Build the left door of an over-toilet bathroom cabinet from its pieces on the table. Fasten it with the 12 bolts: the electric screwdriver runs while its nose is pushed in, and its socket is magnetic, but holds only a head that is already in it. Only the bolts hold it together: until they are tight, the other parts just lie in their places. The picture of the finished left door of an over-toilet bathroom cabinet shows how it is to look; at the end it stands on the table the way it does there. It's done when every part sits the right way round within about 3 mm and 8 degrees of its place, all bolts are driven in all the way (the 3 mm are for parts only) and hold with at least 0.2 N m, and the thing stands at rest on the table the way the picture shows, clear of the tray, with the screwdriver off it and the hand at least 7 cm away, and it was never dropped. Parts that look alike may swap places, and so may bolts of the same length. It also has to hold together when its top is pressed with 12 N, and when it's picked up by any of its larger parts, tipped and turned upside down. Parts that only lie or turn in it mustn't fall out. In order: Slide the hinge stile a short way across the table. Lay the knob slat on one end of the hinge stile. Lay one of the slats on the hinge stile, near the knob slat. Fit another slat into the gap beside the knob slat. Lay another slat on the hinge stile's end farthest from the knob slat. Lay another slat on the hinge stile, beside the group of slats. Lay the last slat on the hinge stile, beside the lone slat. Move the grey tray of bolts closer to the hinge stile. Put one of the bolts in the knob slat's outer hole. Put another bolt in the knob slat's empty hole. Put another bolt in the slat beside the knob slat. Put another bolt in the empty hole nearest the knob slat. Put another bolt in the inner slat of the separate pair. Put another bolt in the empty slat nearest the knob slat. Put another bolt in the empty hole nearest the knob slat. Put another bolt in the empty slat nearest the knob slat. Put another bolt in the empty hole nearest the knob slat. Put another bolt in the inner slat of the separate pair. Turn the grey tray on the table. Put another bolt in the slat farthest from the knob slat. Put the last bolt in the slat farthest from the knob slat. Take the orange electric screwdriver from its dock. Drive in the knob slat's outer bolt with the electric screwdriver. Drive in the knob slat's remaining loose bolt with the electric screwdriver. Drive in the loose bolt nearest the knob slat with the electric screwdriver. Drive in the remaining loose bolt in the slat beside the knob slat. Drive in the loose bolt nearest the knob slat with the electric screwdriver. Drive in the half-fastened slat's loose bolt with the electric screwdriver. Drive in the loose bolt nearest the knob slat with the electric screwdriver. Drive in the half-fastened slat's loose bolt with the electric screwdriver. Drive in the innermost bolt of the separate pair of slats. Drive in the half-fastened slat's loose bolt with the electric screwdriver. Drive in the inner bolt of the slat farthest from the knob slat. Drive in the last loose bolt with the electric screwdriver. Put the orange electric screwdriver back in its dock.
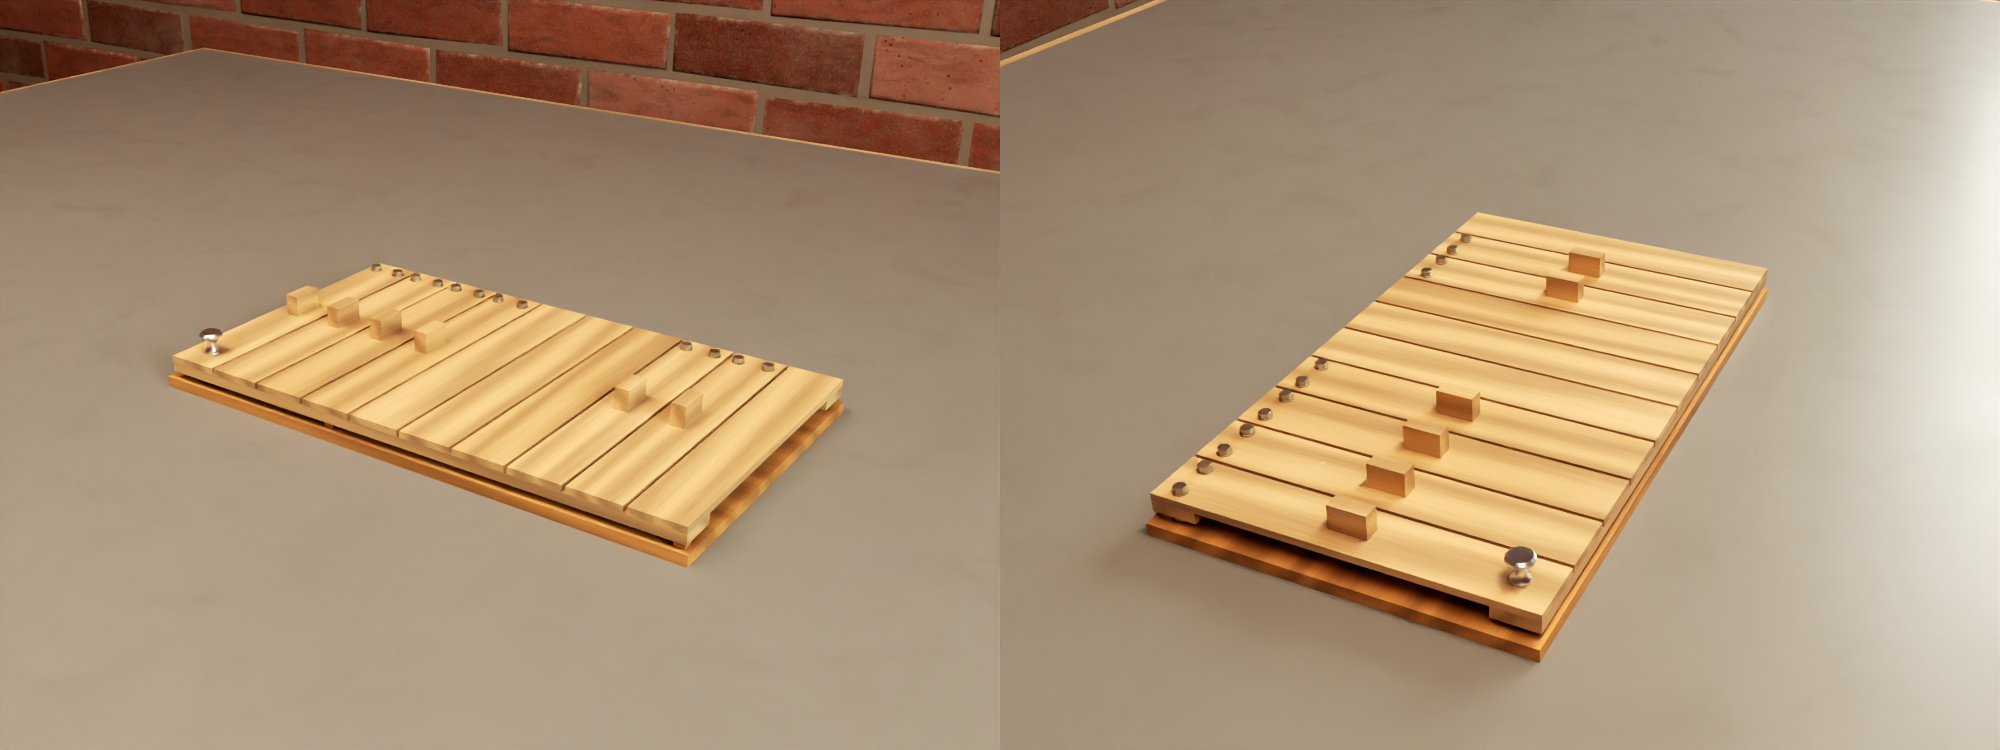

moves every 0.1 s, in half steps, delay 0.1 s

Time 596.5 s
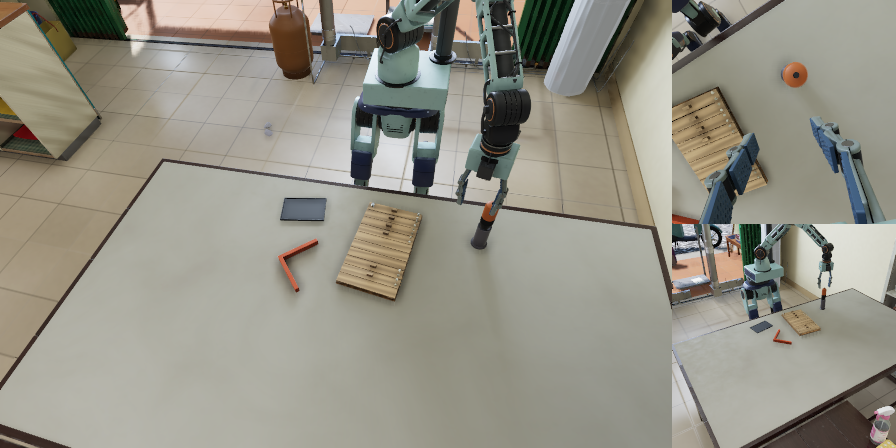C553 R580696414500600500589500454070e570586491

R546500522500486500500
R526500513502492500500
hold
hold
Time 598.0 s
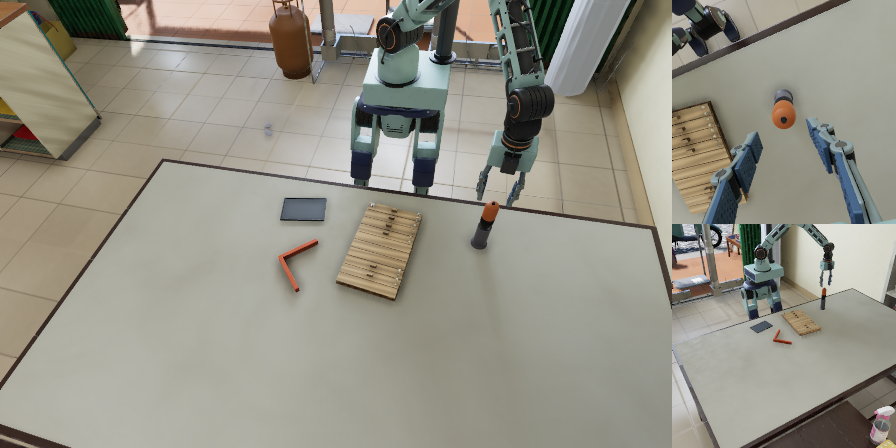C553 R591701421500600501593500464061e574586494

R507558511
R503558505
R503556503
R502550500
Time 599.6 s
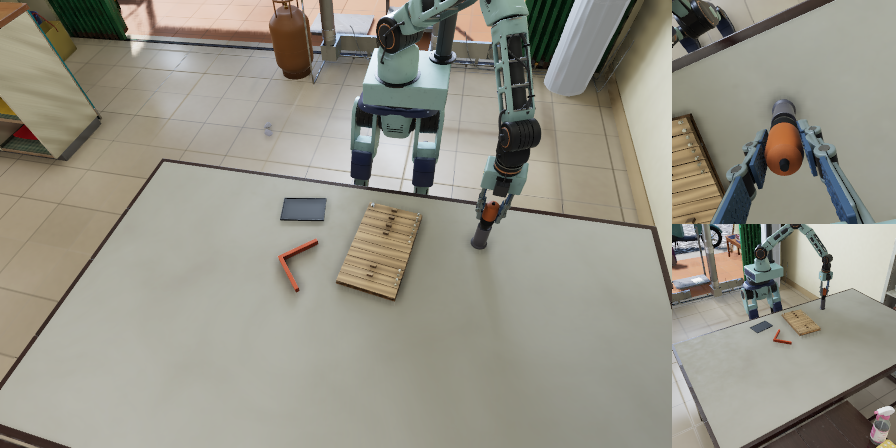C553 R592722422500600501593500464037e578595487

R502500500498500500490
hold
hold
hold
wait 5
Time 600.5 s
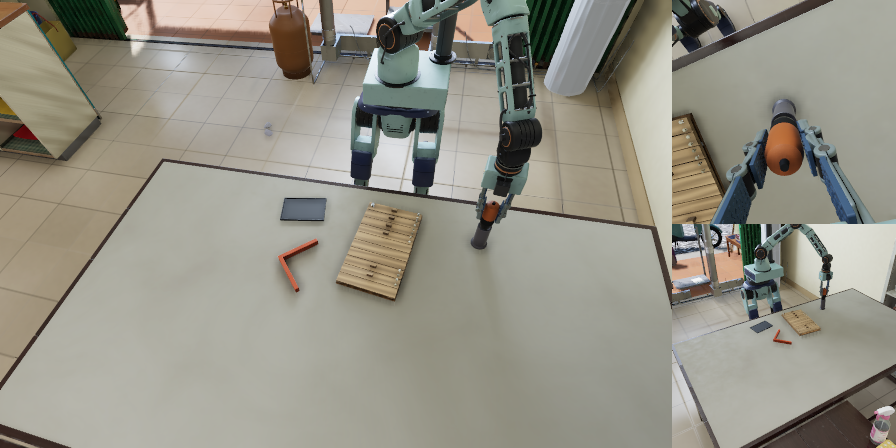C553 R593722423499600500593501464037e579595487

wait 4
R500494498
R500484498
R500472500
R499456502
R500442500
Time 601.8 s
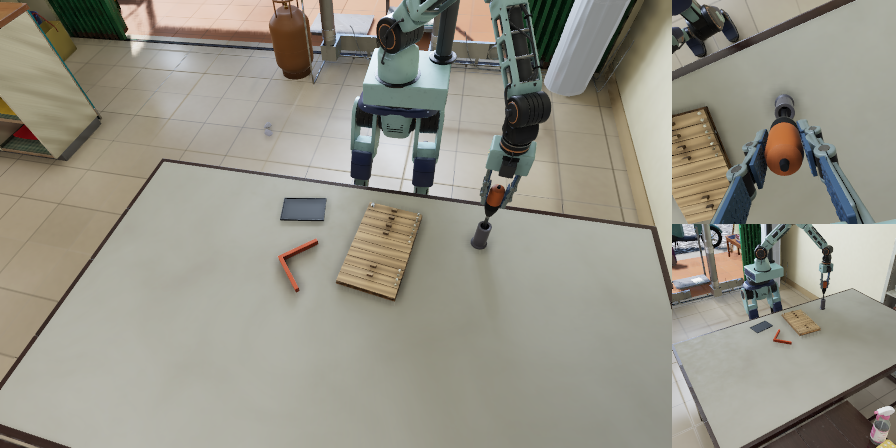C553 R591702423500600500593500464037e574585495

R454462525
R438474535
R426486542
R414498547e464470531
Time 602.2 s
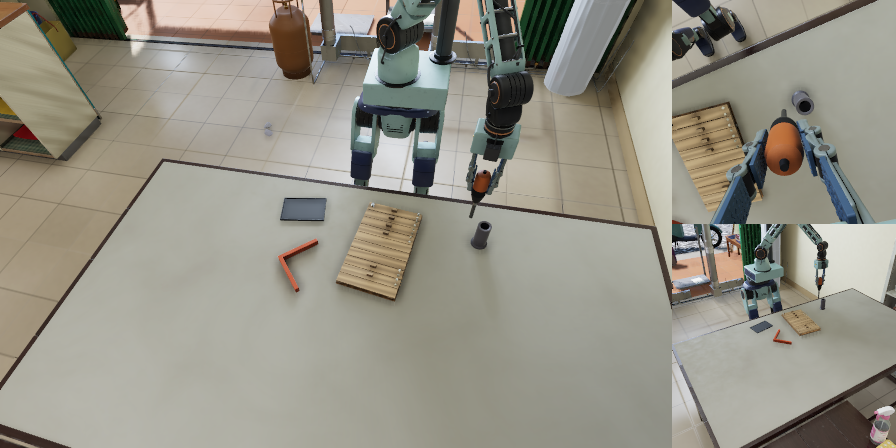C553 R581697429500600500593500464037e568579500

R408504548
R409506550
R414510547
R429518539
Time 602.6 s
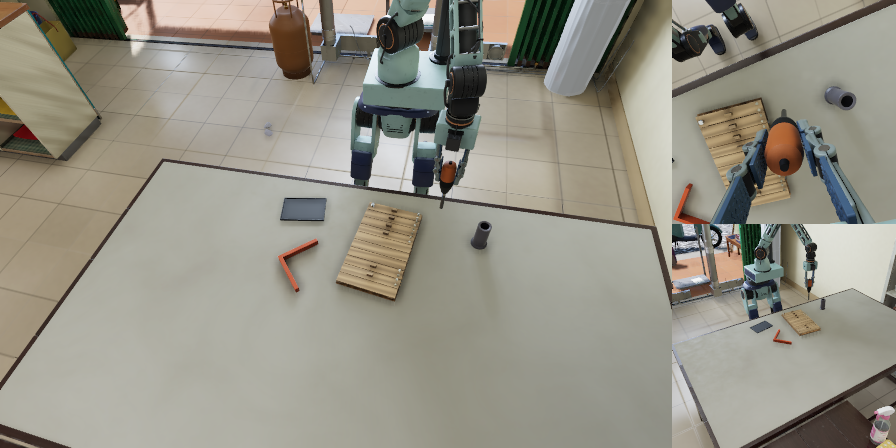C553 R561698440500600499593499464037e559573507

R447526527
R461532519
R474536512
R487538507
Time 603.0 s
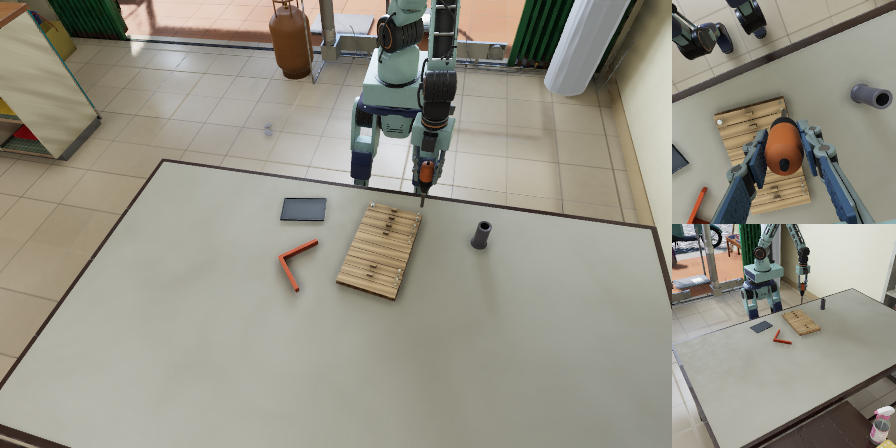C553 R549706446500600500593500464037e555572506

R497536503
R500528500
R500520498
R500512498
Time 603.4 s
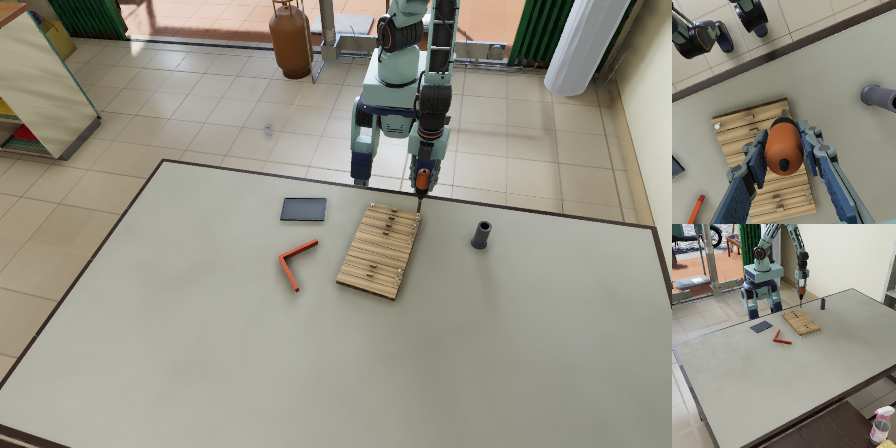C553 R549712446500600500593500464037e555574501

R500506500
R500502500
hold
hold
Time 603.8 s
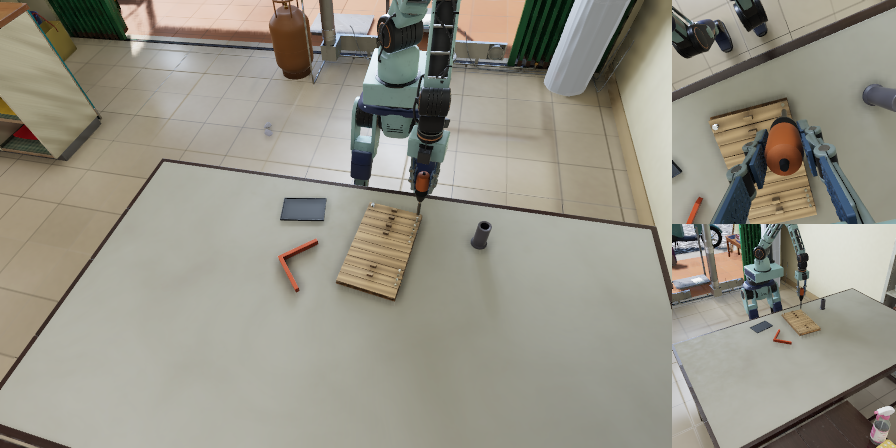C553 R549714446500600500593500464037e556575500

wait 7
R501498504
R505504511
R506508519
R503508514
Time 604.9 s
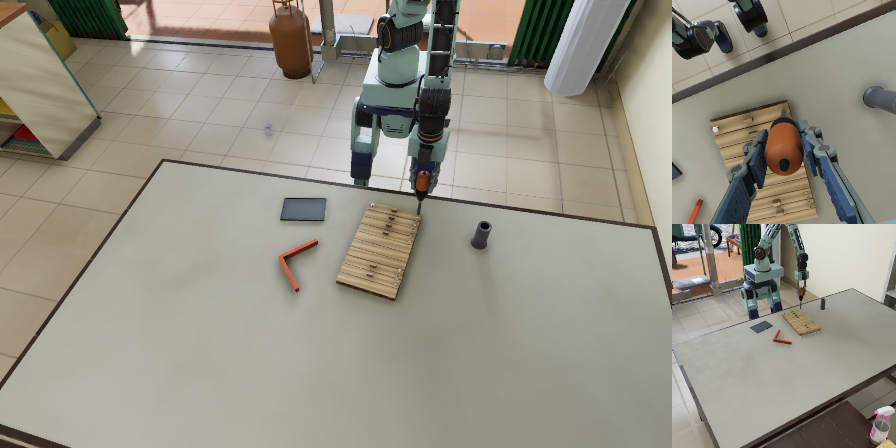C553 R549715448500600500593500464037e556575500

R499508504
R498508500
R500504498
hold
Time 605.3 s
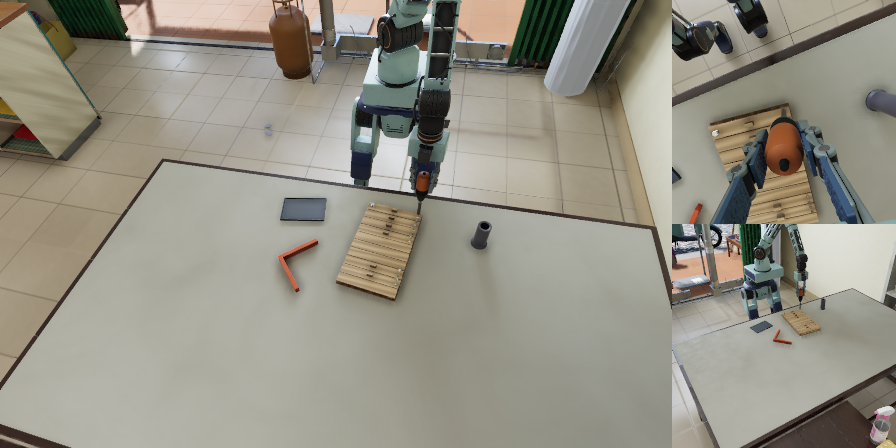C553 R550717448500600500593500464037e556575499

R498504500
hold
hold
hold
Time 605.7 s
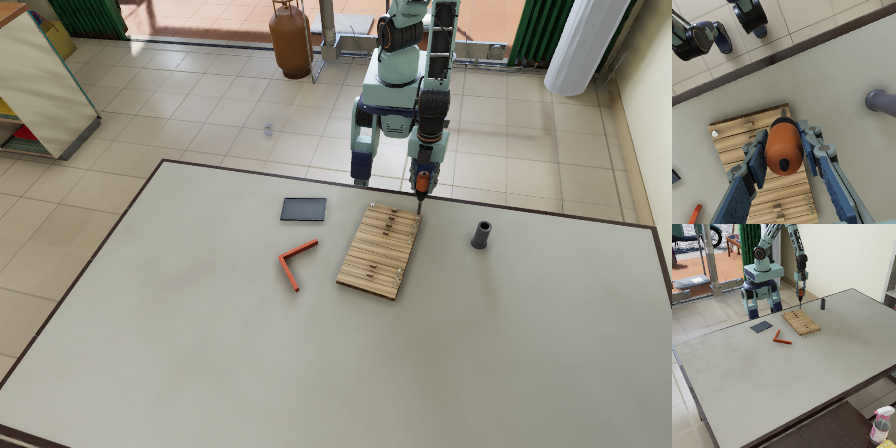C553 R549717448500600500593500464037e556576499

hold
hold
R498506500
hold
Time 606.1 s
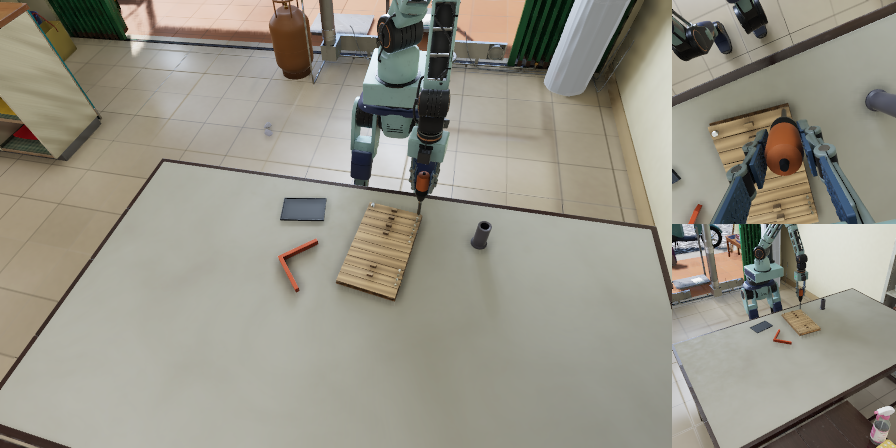C553 R549717448500600500593500464037e556576499

R500506500
hold
R499506502
R499506502
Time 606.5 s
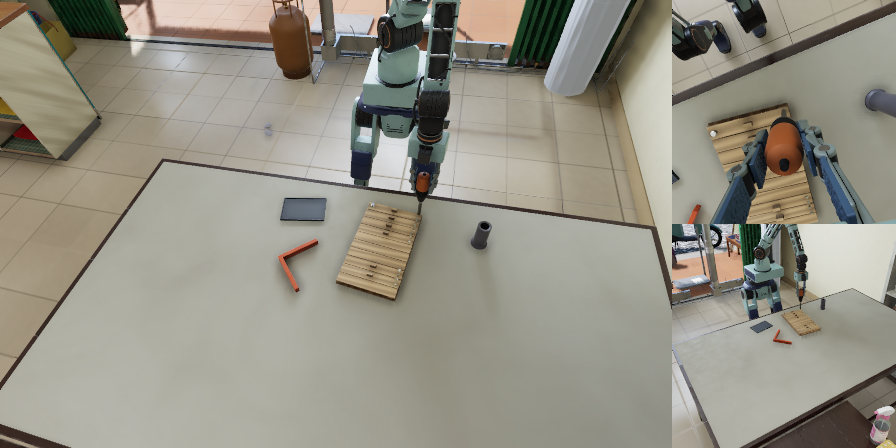C553 R550717448500600499593499464037e556576499

R498506500
hold
hold
hold
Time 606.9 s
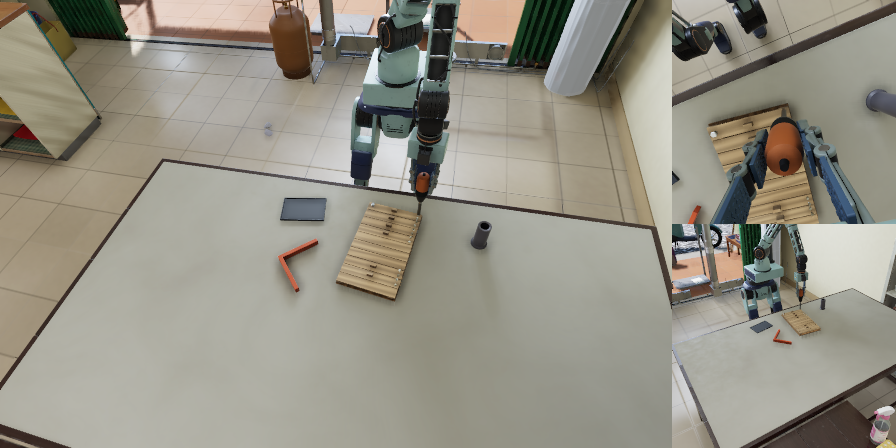C553 R549718448501600500593499464037e556576498

hold
Re495502495
hold
hold
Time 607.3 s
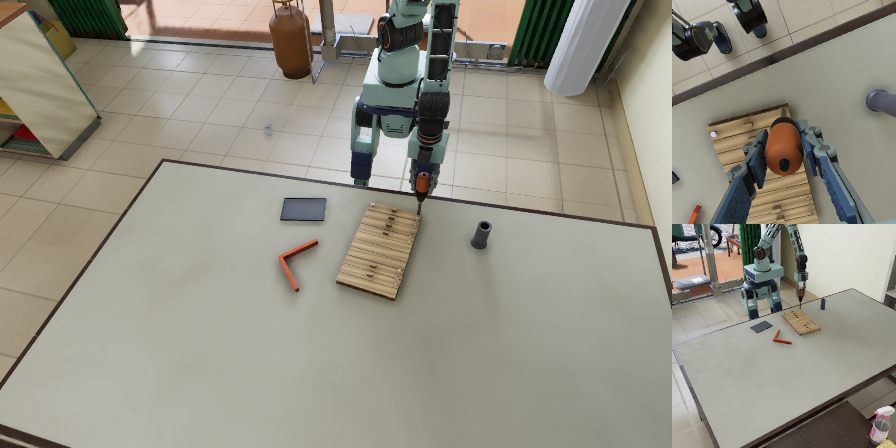C553 R549718448500600500593500464037e554576498

R499506502
hold
R500508502
hold
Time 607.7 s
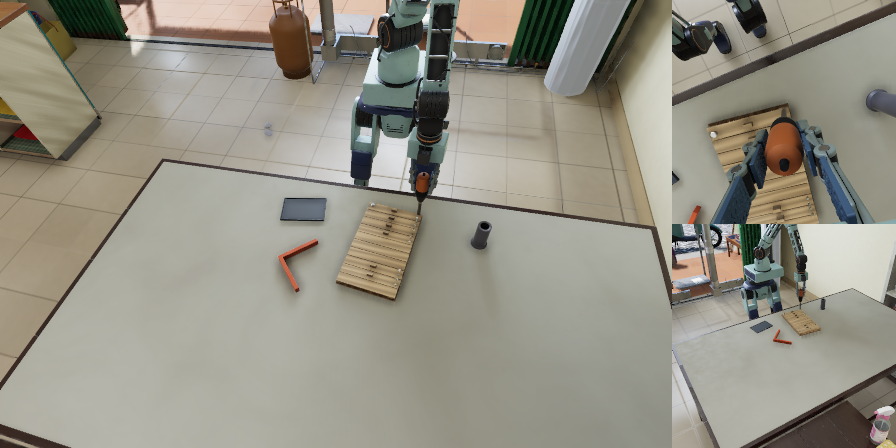C553 R549718448501600500593499464037e554576498

hold
R498506500
hold
R498508500
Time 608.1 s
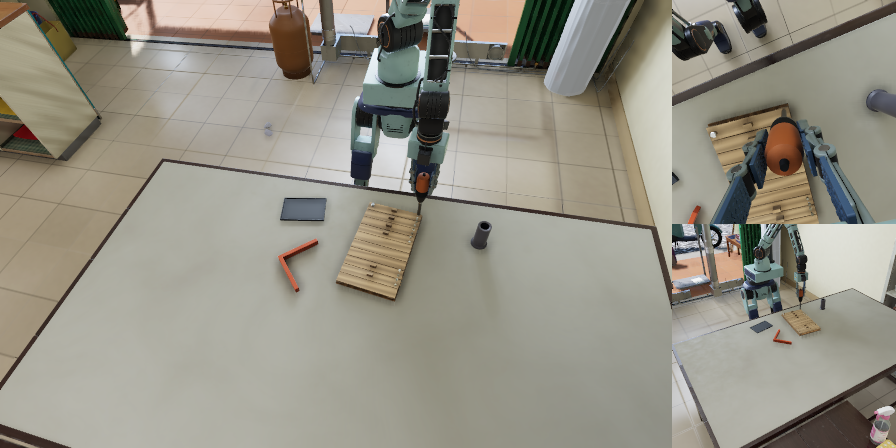C553 R549718448501600500593499464037e554576498

hold
hold
hold
R499508502
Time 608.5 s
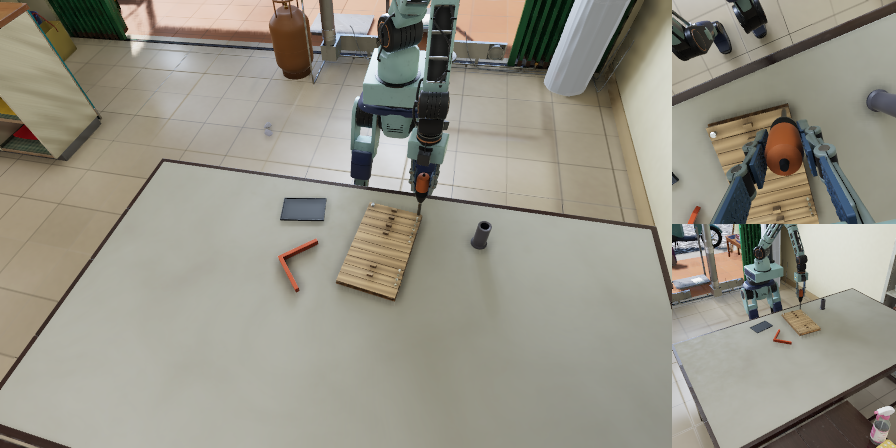C553 R549718448501600500593499464037e554576498

hold
hold
hold
hold
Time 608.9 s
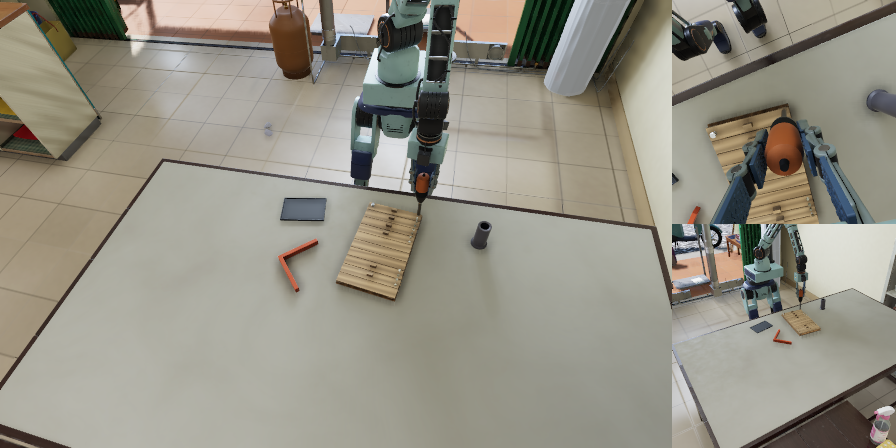C553 R549718448501600500593499464037e554576498

hold
R498508500
hold
hold
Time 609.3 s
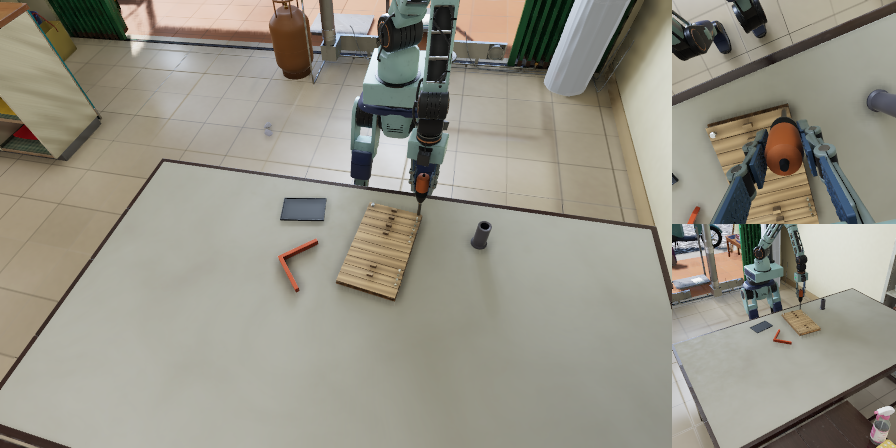C553 R549718448501600500593499464037e554576498

hold
R499508502
hold
hold
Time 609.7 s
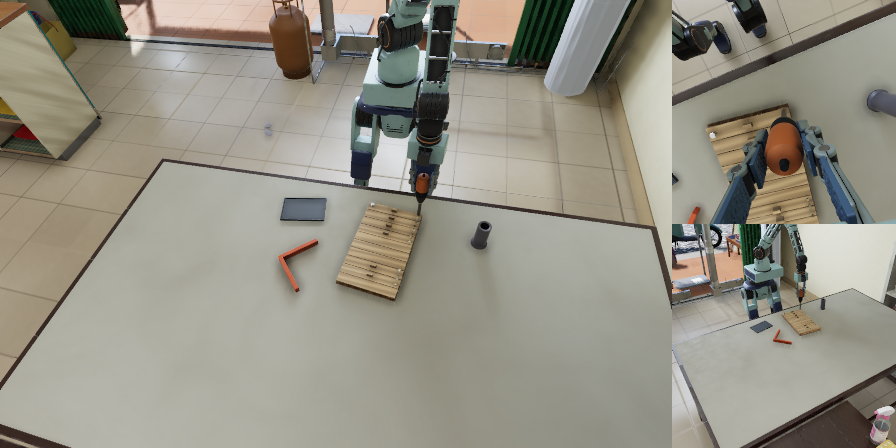C553 R549719448501600500593499464037e554576498

hold
R498508500
hold
hold
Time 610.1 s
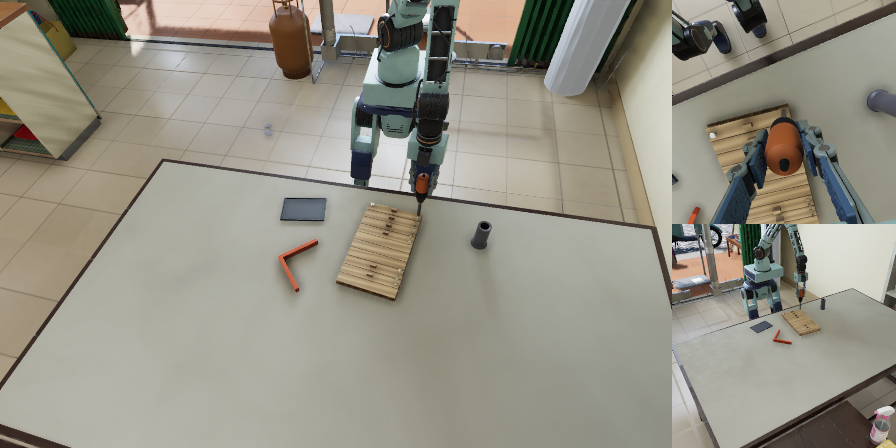C553 R549719448501600500593499464037e554576497

hold
hold
R499508502
hold
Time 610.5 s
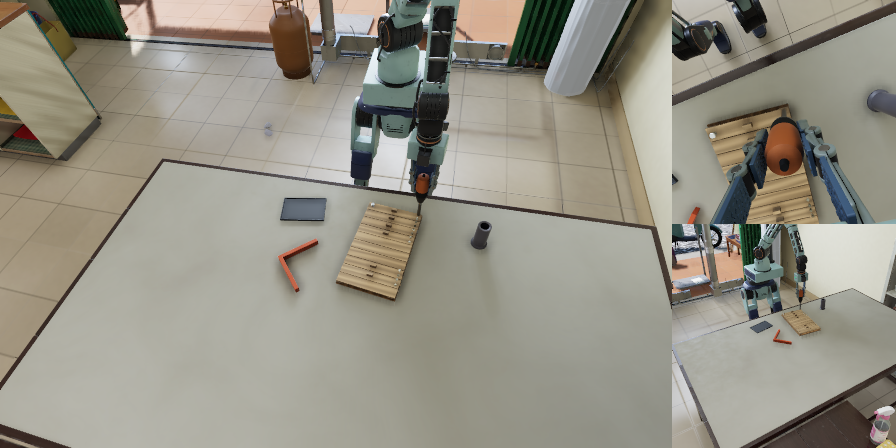C553 R549719448501600500593499464037e554576497

hold
hold
R498508500
hold
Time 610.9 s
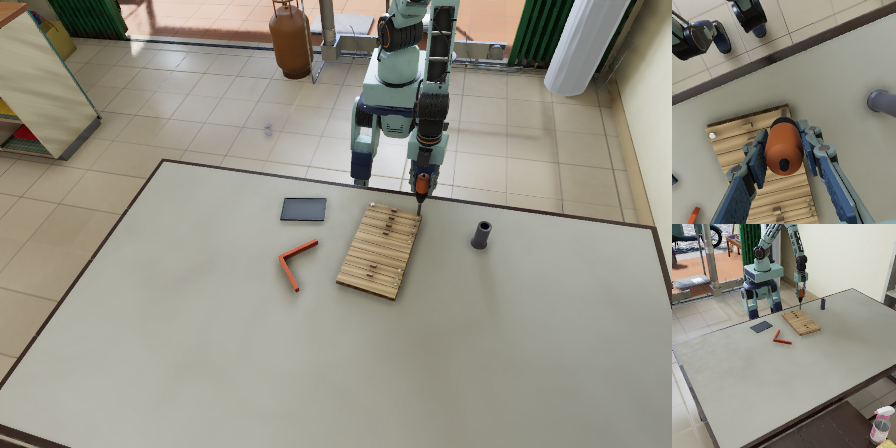C553 R549719448501600500593499464037e554576497

hold
hold
hold
hold
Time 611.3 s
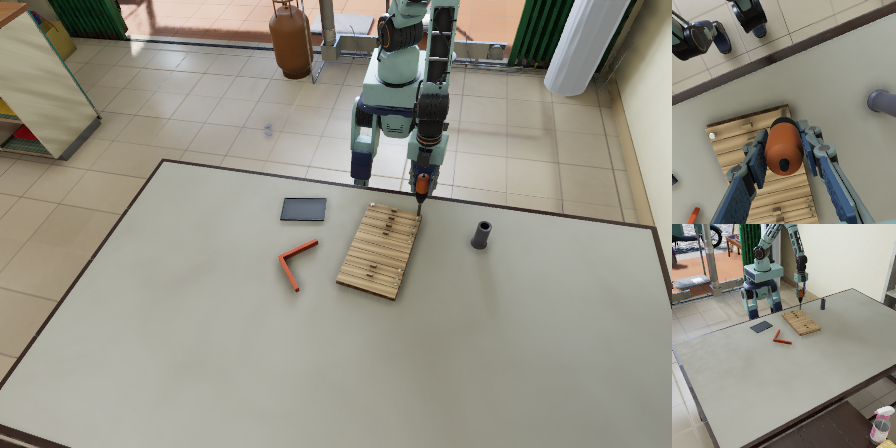C553 R549719448501600500593499464037e555576497

R499508502
hold
hold
hold
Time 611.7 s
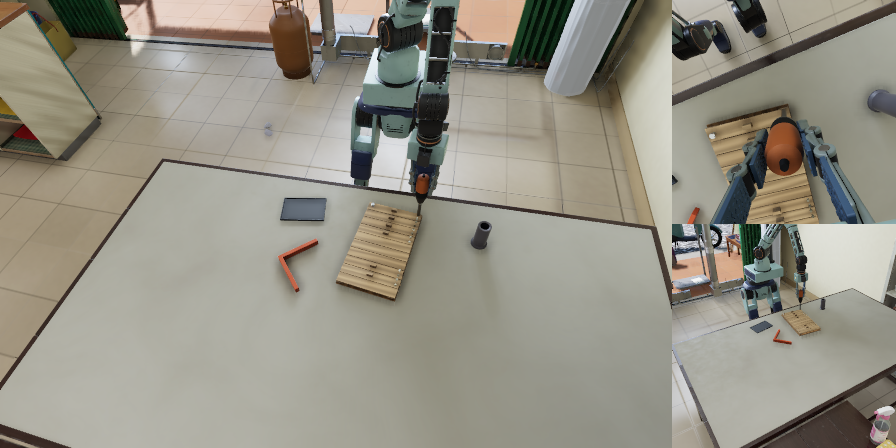C553 R549719448500600500593499464037e555576497

R498508500
hold
hold
hold
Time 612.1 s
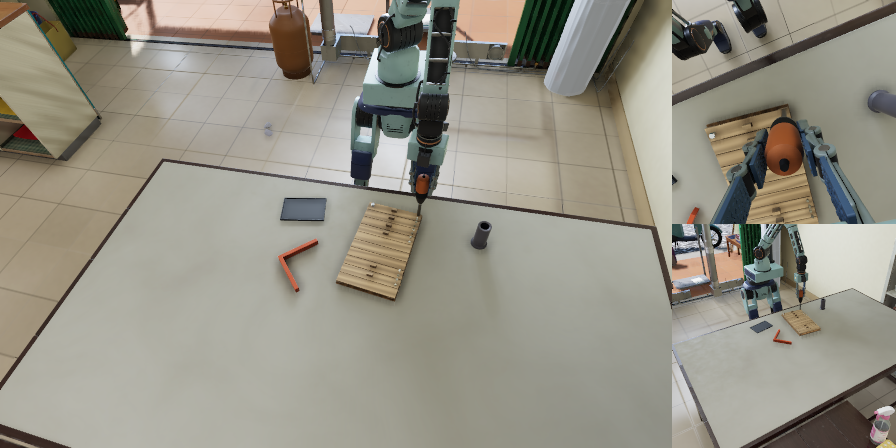C553 R549719448501600500594499465037e555577497

hold
hold
hold
hold
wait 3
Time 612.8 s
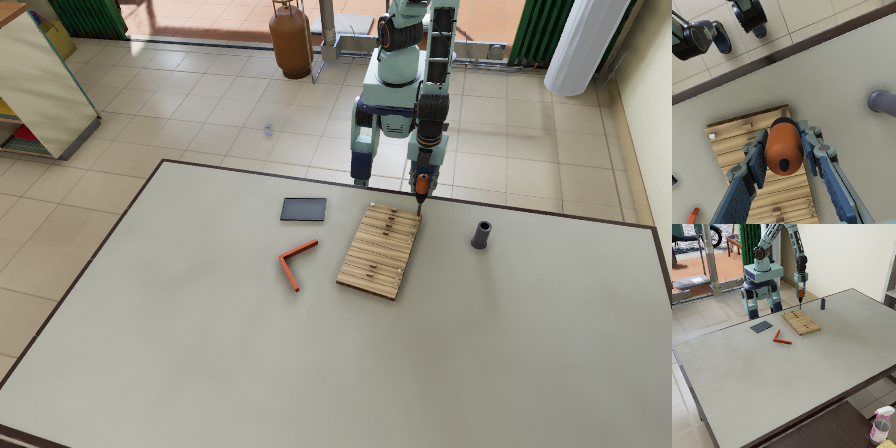C553 R549719448500600500593499464037e555577497

hold
R500506502
R504500501503502505500
R512494497504502509500
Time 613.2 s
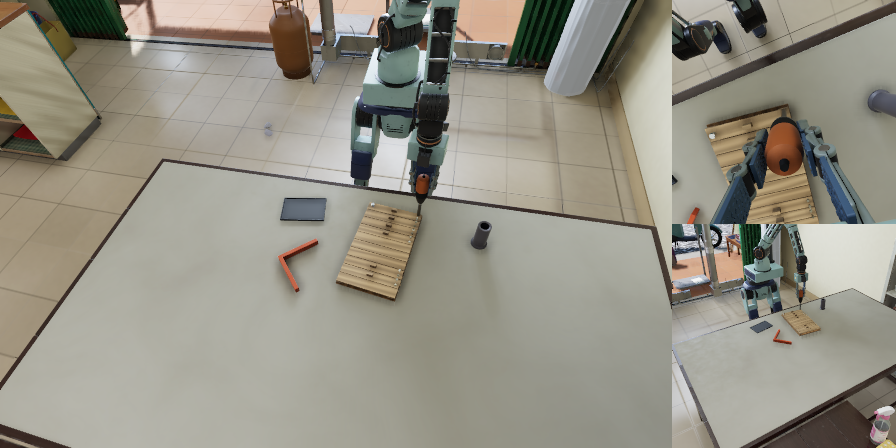C553 R550719448500600500593500464037e556577497

R521498495506500515500
R529502493509498521500
R533504490510500524500
R534508488510500524500
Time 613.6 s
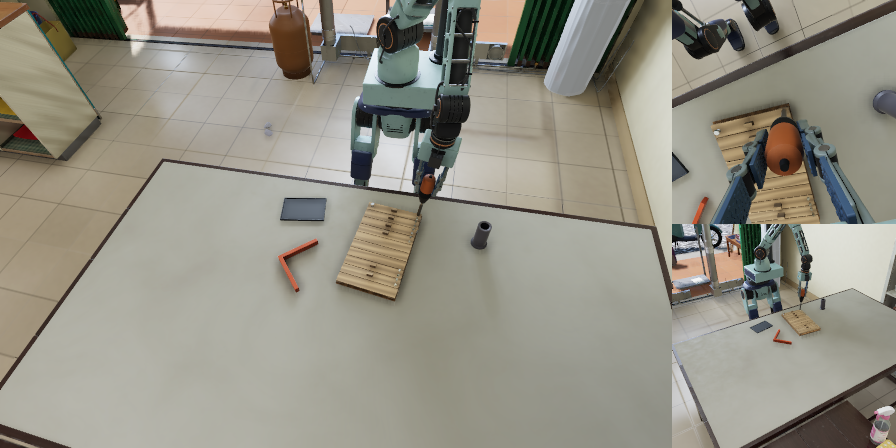C553 R554719447488599505593513464037e566580497

R534510488510500524500
R532510488509500522500
R527512492506500519500
R521510495505500513500
